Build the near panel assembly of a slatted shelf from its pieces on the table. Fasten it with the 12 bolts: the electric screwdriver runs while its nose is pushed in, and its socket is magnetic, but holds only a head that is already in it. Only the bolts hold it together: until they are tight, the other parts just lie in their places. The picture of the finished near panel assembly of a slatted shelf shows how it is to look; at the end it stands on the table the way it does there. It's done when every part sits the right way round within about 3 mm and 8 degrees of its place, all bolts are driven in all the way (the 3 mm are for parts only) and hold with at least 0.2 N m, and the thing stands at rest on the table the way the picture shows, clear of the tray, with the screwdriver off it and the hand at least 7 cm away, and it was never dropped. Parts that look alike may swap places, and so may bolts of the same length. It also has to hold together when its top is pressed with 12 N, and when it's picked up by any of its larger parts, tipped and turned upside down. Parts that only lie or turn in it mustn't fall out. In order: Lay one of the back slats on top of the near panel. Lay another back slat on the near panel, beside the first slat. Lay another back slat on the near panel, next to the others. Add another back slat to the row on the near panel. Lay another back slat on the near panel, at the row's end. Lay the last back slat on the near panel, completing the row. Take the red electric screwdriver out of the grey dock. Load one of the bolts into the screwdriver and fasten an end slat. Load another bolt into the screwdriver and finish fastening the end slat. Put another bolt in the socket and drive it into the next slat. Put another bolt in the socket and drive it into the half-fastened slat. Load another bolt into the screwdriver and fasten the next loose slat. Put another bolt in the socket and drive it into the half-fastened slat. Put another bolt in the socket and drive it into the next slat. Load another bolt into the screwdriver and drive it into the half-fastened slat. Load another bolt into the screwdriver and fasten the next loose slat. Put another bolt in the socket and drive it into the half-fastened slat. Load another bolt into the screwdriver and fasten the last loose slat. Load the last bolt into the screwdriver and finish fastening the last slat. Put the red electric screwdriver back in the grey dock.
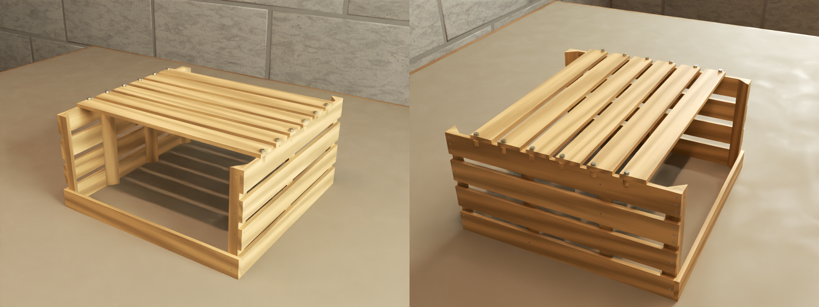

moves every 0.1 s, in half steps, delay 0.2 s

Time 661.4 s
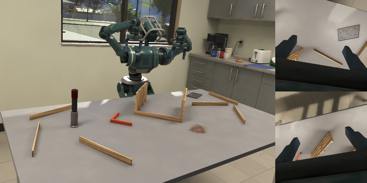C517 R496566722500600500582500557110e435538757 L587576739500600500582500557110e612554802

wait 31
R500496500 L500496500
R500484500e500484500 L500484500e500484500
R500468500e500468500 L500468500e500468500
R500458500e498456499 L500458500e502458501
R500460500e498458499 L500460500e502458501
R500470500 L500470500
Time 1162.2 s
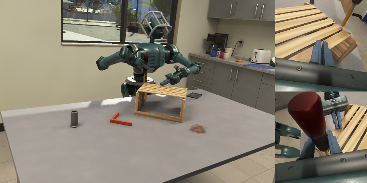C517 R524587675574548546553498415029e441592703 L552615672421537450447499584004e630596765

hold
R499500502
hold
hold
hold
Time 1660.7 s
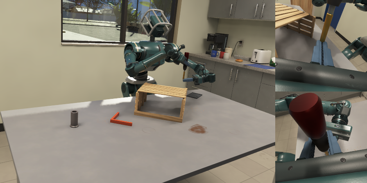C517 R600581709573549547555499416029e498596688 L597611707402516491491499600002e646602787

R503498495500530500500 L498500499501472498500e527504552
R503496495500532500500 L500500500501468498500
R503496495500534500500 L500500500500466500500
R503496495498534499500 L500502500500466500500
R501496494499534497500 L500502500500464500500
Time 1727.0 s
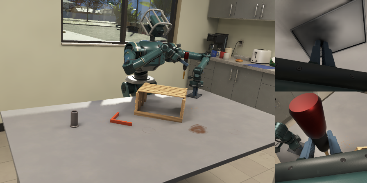C517 R601581707587548493493498400029e493592687 L634653753501600499592500540006e662579820

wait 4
L499498502
L500494500
L501486498
L501480498500500500503
L503476495
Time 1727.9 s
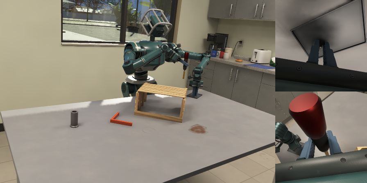C517 R601581707587548493493498400029e493592687 L634653753501600499592500540011e662578820

L505476491500500500496
L506480488
L507482486
L505486485
L505490487
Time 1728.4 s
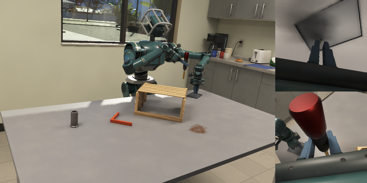C517 R601581707587548493493498400029e493592687 L636647751501600499592500540007e662576819

hold
L501498498
hold
hold
hold
hold
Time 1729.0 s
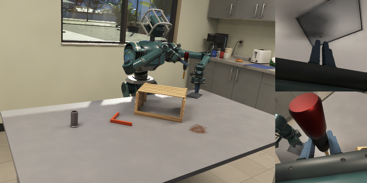C517 R601581707587548493493498400029e493592687 L636645749501600499592500540007e662576818

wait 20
L500504500
L500510500500502500500
L498518499
L499528497500504500500
L499532497500504500500
L498530499
L498522499500502500500
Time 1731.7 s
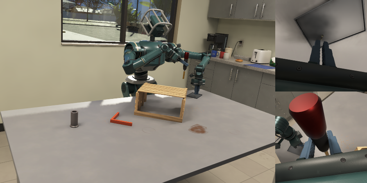C517 R601581707587548493493498400029e493592687 L636650748501600500593500538007e662578817

L499514502
L499508502
L499504502
L500502500
hold
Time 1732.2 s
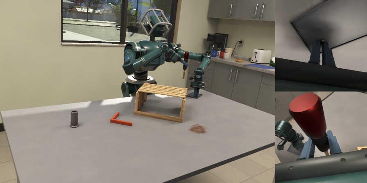C517 R601581707587548493493498400029e493592687 L636654748500600500593500537007e662580816

L500504500
hold
L500504500500500500493
hold
hold
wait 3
